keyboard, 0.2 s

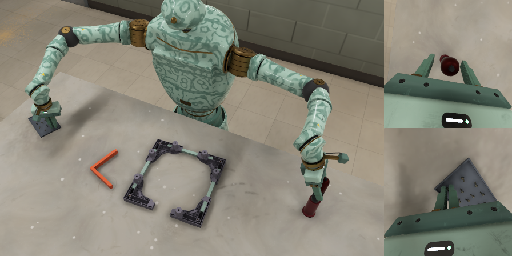R -627 1119 1022, 0 100 0, -98 0 -17, 6. L 429 970 599, 39 90 -18, -44 0 -90, 64. Base. Camera 1134, 0 74 67, 100 0 0

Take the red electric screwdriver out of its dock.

R> x1 L> d2 f5 s2 x14
